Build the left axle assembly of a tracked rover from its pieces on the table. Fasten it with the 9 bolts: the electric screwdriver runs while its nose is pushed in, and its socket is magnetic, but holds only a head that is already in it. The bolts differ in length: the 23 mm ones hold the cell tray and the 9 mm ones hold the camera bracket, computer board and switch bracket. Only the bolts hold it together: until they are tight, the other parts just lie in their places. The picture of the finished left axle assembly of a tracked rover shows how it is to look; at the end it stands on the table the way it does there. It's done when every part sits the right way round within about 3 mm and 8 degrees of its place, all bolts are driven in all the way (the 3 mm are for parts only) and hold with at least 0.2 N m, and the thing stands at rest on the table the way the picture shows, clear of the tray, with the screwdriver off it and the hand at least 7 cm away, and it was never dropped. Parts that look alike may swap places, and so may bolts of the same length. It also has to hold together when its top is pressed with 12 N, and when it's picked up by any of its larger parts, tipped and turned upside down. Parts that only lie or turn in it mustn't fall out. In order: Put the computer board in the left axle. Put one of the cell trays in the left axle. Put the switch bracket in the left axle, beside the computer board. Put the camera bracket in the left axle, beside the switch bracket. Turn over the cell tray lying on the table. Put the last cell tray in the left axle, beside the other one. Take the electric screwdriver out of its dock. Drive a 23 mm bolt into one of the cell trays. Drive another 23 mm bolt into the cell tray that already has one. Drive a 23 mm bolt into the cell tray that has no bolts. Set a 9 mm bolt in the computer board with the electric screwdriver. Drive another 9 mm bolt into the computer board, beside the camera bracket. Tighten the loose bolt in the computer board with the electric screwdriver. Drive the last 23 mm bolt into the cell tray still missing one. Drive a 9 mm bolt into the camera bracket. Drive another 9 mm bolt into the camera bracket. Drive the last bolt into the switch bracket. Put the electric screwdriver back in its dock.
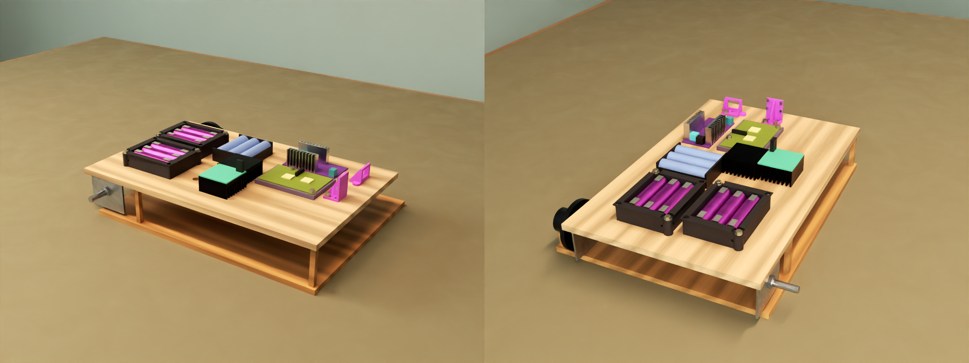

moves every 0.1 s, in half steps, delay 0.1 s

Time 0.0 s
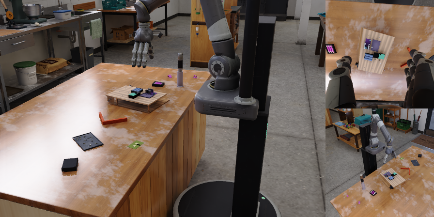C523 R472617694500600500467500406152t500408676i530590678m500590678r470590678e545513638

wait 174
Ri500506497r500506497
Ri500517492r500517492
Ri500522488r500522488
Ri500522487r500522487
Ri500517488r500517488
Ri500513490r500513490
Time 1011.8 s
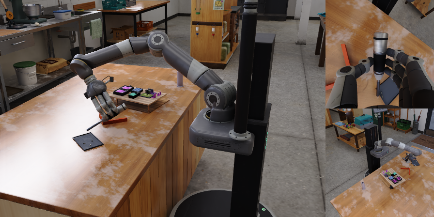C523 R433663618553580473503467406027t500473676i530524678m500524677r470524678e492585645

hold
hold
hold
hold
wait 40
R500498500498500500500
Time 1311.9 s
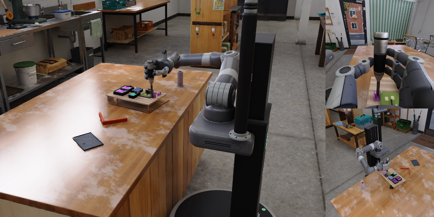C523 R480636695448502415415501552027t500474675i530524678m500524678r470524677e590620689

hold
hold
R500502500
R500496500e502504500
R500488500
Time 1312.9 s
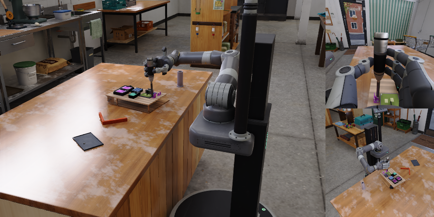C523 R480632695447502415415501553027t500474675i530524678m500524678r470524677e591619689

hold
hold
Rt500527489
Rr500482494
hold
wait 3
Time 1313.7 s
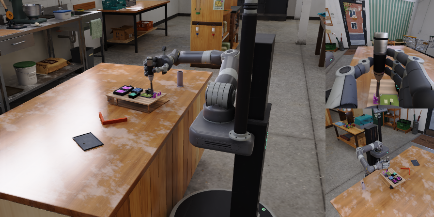C523 R480631695447502415415501553028t500473675i530524678m500524678r470524677e590618689

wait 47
Ri500481493
hold
hold
hold
hold
hold
hold
hold
hold
hold
hold
hold
hold
Rt500527490
hold
hold
Rr500483494
Rt500528489i500482493
hold
hold
R502496500
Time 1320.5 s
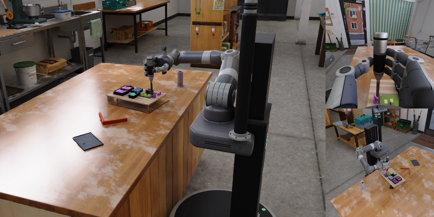C523 R480631695447502415415501553028t500473676i530523678m500524678r470523677e590618689

R500492498
R498484496
R496478494
R487478481
R476482461
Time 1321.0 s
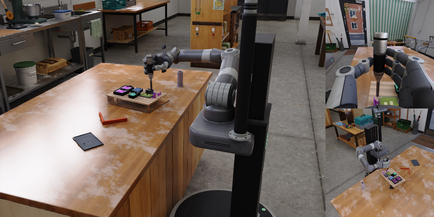C523 R479628694447502415415501553028t500473676i530523678m500524678r470523677e590617689

R461494442
R453506430e500496500
R448514424
R446514422
R446514420498500502500
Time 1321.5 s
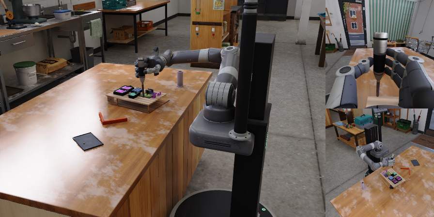C523 R467629677448502415415501552028t500473676i530523678m500524678r470523677e590614688

R448514418
R450514420
R448514418
R446514418
R446514420e466508510
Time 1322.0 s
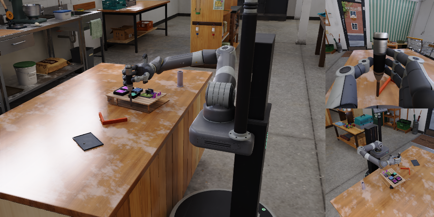C523 R452633654448501414414501552028t500473676i530523678m500524678r470523677e584613690

R448514420
R448516418
R446516418
R446514422
R446512424
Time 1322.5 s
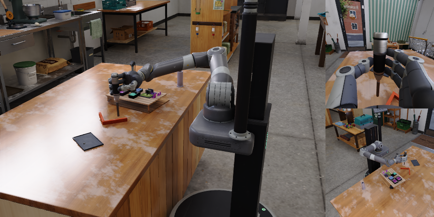C523 R437637632448501414414501552028t500473676i530523678m500523678r470523677e572615692

R448512424
R448514420500500502500i500483494
R446514418
R444514419
R444514419
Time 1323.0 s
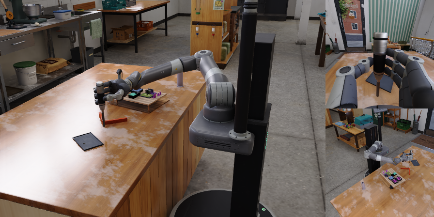C523 R422641611449501414414500551027t500473676i530523678m500523678r470523677e554619693

R446512420
R448510424498502500500
R453510430
R457510440
R470506459
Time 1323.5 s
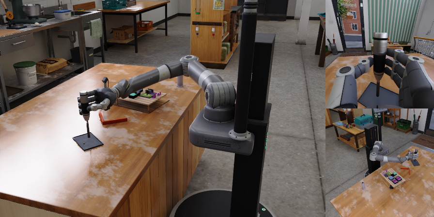C523 R408644590449500414414501551027t500473676i530523678m500523678r470523677e534626690

R483504479
R494502492
hold
hold
hold
hold
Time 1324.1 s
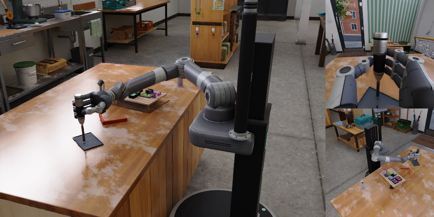C523 R405645585448500414414501552027t500473675i530523678m500523678r470523677e528628689

hold
hold
hold
hold
hold
hold
Rt500528488
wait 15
R500502498
R500508498
R498512498
R500510498
R500506500500498500500
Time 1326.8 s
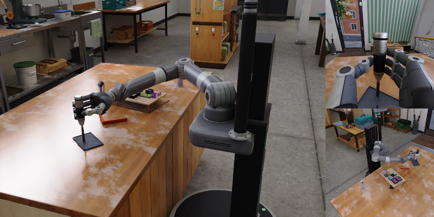C523 R405647585448500414414501552027t500473675i530523678m500523678r470523677e528629688

R500502506500496500500
R500502510500494500500
R501502514500492500500
R501502516500490500500
R501502520500488500500
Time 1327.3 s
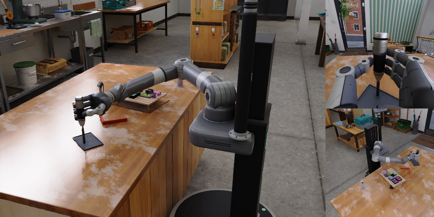C523 R405648587452499412412501548027t500473675i530523678m500523678r470523677e526629688

R499502524500486500500
R499502528502484500500
R499502526502482500500
R501502528502482500500
R501502528500482500500
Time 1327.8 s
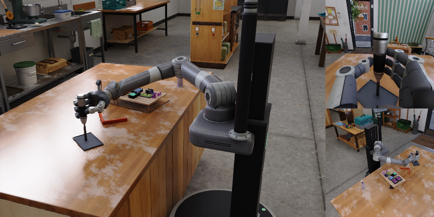C523 R405648593465499406406501535027t500473675i530523678m500523678r470523677e522626686

R501502528500482500500
R501502526502482500500i500484494
R501502526502482500500
R499502526502482500500
R497502526500482500500
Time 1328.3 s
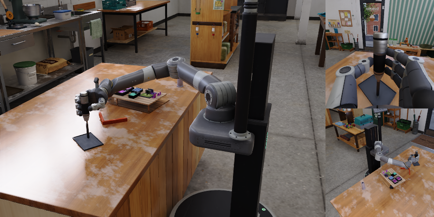C523 R406648600481499402402501519027t500473675i530523677m500523678r470524677e515626682

R499502522500486500500
R501502516502488500500i500484495
R503500512502490500500
R500500510502492500500
R500498506500494500500
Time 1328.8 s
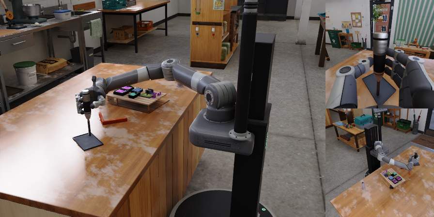C523 R407648606494499400400501506027t500473675i530523677m500524678r470524677e508628678

R500494502
R500486498
R500480498
R502484492504502502500
R505492486510502504500e512482507
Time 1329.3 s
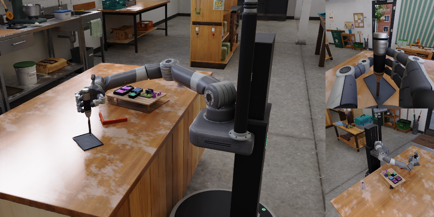C523 R407646606496499400400501504027t500473675i530523678m500524678r470524677e507627677

R513494473518504505500
R516496463526508507500
R520502455530512509500
R520504453532512508500
R518506453532512508500
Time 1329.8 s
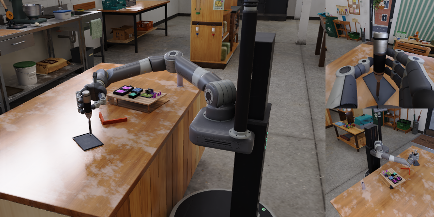C523 R410646598490518402401494509027t500473675i530523678m500524678r470524677e513615680

R514508453532514508500
R510510457532514506500
R506510460532514506500
R504514458532514506500
R506518458532516504500
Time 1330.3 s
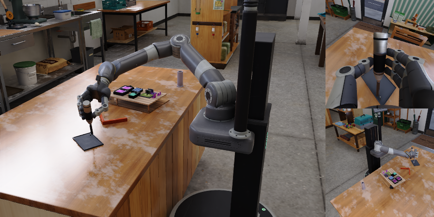C523 R412649586476545414403483518027t500473675i530523678m500524678r470524677e520593676

R502520460532516504500e507414434
R496520460532516504500
R494520462532518502500
R492520464532518502500
R490526468532518502500
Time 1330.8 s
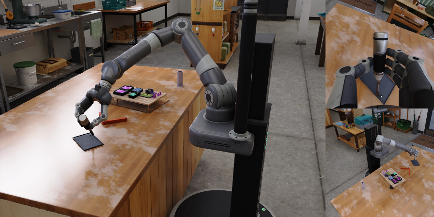C523 R412656575463567436407473526027t500473675i530523678m500524678r470524677e521570657

R489528471530518503500
R491522478524516503500
R493512486518512503500
R496504496510506502500
hold
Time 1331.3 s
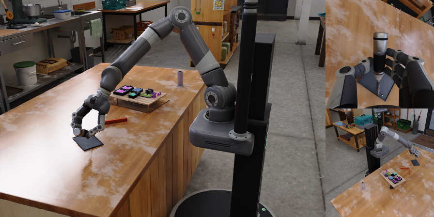C523 R409663569454579459412464532027t500473675i530523678m500524678r470524677e517554630

hold
hold
hold
hold
hold
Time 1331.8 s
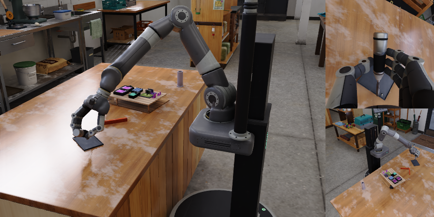C523 R409663569453579461412464532027t500473675i530523678m500524678r470524677e517554628

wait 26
R502498500500498500500
R502500502500490500500
R502502506500482500500
R502504510502478500500e488530551
R502504510502478500500m500486495
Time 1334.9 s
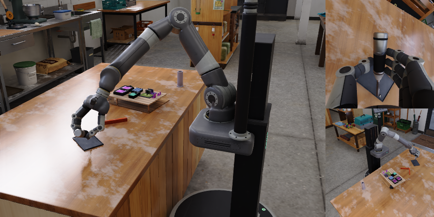C523 R409664569457579457410464523027t500473675i530523678m500524678r470524677e516556632

R500506508500486500500
R500508504
R500506504
R502502506
R500498510
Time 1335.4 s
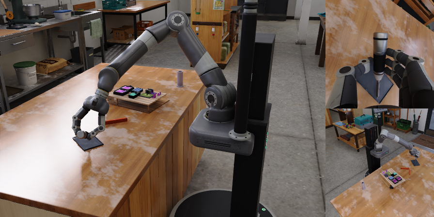C523 R409666571461580454408464515027t500473675i530523678m500524678r470524677e514561640

R500498508
R500498508
R504500508500498500500
R510500508498492500500
R516498507498488500500t500528488
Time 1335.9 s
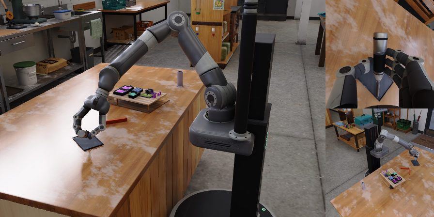C523 R410666573461580454408463514027t500473675i530523678m500524678r470524677e515561641

R527498513500478500500
R533498510500470498500
R521498513498478498500
R507498512498488500500
R500500508
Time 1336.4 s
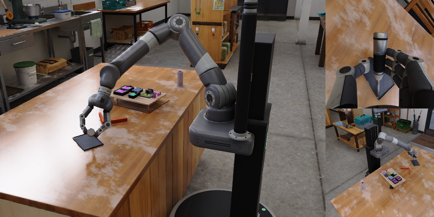C523 R416666576471579447407464496027t500473675i530523678m500524678r470524677e517566650

R498502506502500500500
R498508498508500502500
R500512492512500503500
R500508494508500502500
hold
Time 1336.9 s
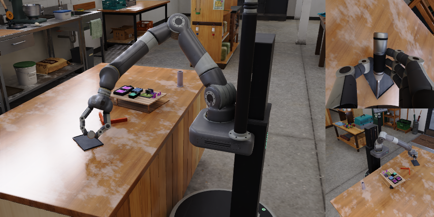C523 R416668575470582451408462493027t500473675i530523678m500524678r470523677e516565648

R500498502
hold
hold
hold
hold
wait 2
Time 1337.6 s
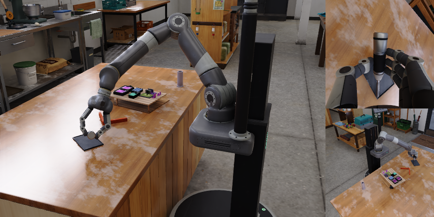C523 R416668575470582452408463493027t500473675i530523678m500524678r470523677e515565647

hold
hold
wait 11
R500500502
R500500506498500500500
R498498506498498494500
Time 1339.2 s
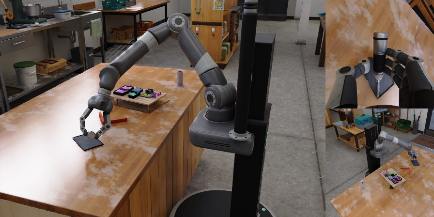C523 R416668575470582452408462493027t500473675i530523678m500524678r470523677e515565647

R498498506501494488500
R496500502503492484500
R496500502505492482500
R496498504505492480500
R496498504505490480500
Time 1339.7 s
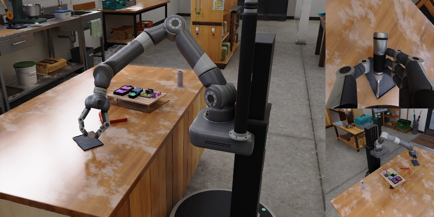C523 R415668575482586452405473487027t500473675i530523678m500524678r470523677e511567645

R496500504505490482500
R496502502505492482500
R496500504505492482500
R496500504505492480500
R496500504505492480500
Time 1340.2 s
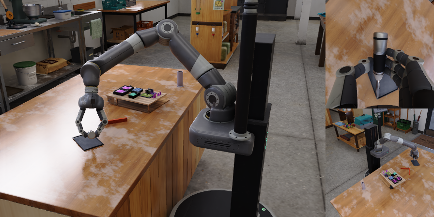C523 R415668575501590456403490478027t500473675i530523678m500524678r470523677e501571640

R494502504505492482500
R496502504505492482500
R496500504505490482500
R496500502505490482500
R496502502505492482500
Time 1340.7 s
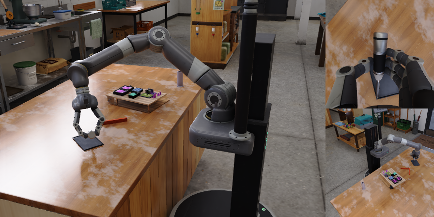C523 R415668575520590460405508470027t500473675i530523678m500524678r470523677e491578633

R496502502507492480500
R496502502507492480500
R496502504505490482500
R496502504505490482500
R496502502505492482500
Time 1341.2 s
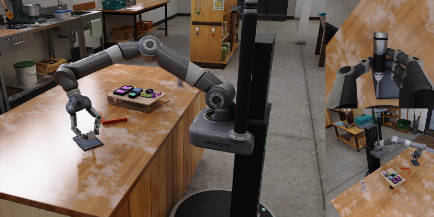C523 R414668575539586467411526463027t500473675i530523678m500524678r470523677e481587624

R496502502507492482500
R498502504505492486500
hold
R502500502500502504500
R504498500497506512500
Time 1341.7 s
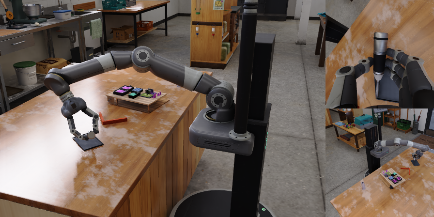C523 R414669575552581473418539459027t500473675i530524678m500524678r470523677e474596615

R506496502495508520500
R506496502493512524500
R506496502491514524500
R504496502491512524500
R504494502491512526500
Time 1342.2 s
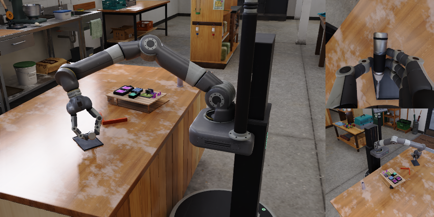C523 R415669575534588466409522465027t500473675i530524678m500524678r470524677e484584626

R506494502491514526500
R504496506491514522500
R502496508493510518500
R500498508495510518500
R502498506495510518500e537482530
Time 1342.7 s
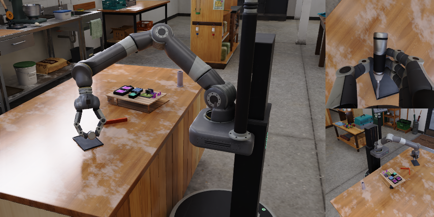C523 R415668575511590458404499474027t500473675i530524678m500524678r470523677e496574636

R502498506493510518500r500484495
R502500506493510518500
R504500506495510518500
R504500506495510518500
R504500504495510518500
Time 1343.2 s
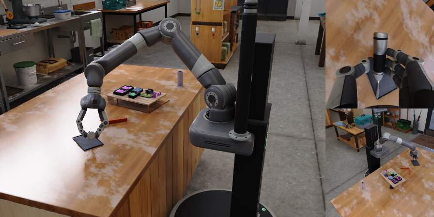C523 R415668575491588454403481483027t500473675i530524678m500524678r470524677e506569642

R502500506495508518500
R502498506493508516500
R502500506493508516500
R502500506497506512500
R500500506498504506500
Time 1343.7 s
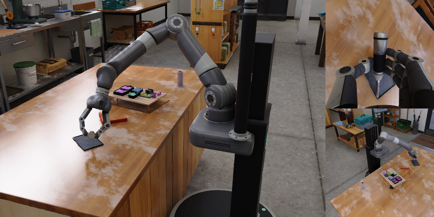C523 R416668576474583451407465491027t500473675i530524678m500524678r470523677e514566647

R500500502
R502498496
R504492492
R503488486
R510484492496500498500
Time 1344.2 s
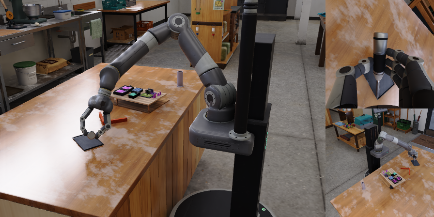C523 R416668575470582451408462493027t500473675i530524678m500524678r470524677e516565647

R518482505492500498500
R525482515492500498500
R525484513492500498500i500483494
R518490507494500498500
hold
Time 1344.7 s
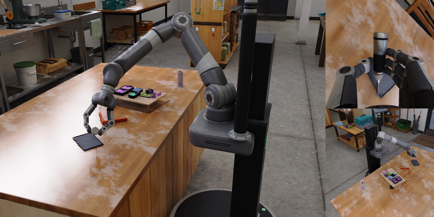C523 R421664575471579446407463495027t500473675i530524678m500524678r470524677e521564651

hold
hold
hold
hold
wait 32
R494498500500498500500
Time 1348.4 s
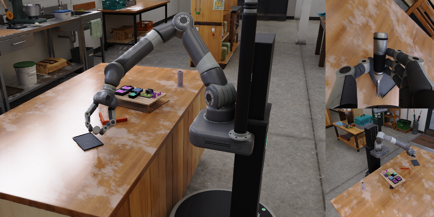C523 R422663576472579445407464496027t500473675i530524678m500524678r470524677e522565652

R484500501
R478502499500496500500
R476502497498494500500
R480504499
R492510502
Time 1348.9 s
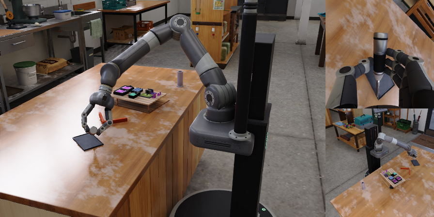C523 R417664576474578444407463493027t500473675i530524678m500524678r470524677e517568652

R500508504
R500502504
R500500506
R500500506502502500500
R500506500506504502500
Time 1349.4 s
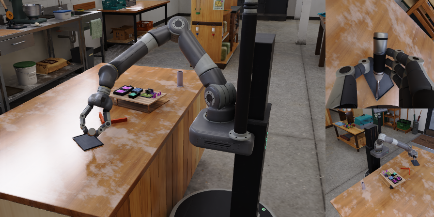C523 R416666576474578444407463492027t500473675i530524678m500524678r470524677e516569653

R498514492512504503500
R496512496510504504500
R498504504
R500500508502498494500
R498498506503494486500
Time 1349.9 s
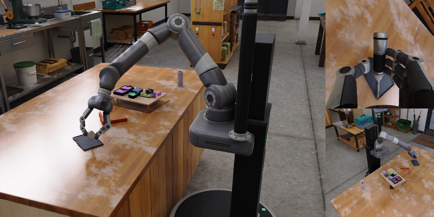C523 R416668575470582450408462492027t500473675i530523678m500524678r470524677e515565647

R496498502503492482500
R496498502505490482500
R496498502505490482500
R496498502505492480500
R496498502505492480500
